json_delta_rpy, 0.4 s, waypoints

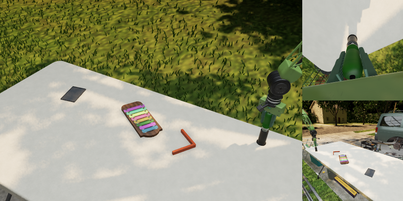R 902 80 126, -1 0 -100, 83 -56 0, 36. Base. Camera 1229 1350 1123, 16 -79 -59, -98 -20 1

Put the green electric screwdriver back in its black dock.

{"arm": {"position": {"x": 0.9, "y": 0.5, "z": 0.0}, "rotation": {"roll": 0.0, "pitch": 0.0, "yaw": 0.5}, "grip": 0.48}}
